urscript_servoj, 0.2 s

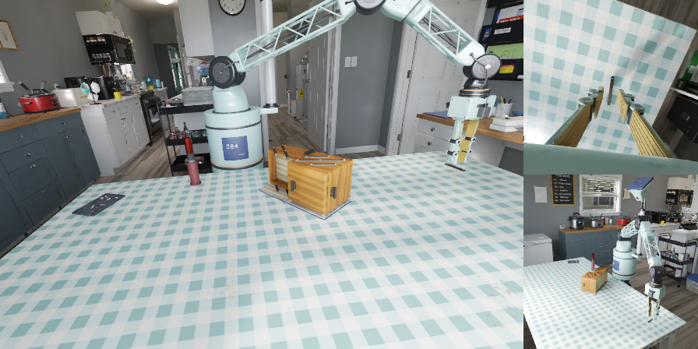R joints -65 65 65 0 50 56, 454 905 49, 0 0 -100, -15 99 0, 36. Torso joints 155. Base. Camera 1326 29 430, -92 7 -39, 10 99 -6
servoj([-1.1335, 1.1377, 1.1304, -0.0058, 0.8659, 0.9796])
rq_move(202)
set_torso([0.155])
set_base([0.000, 0.000, 0.0000])

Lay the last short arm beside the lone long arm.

servoj([-1.1335, 1.1400, 1.1298, -0.0058, 0.8643, 0.9796])
rq_move(213)
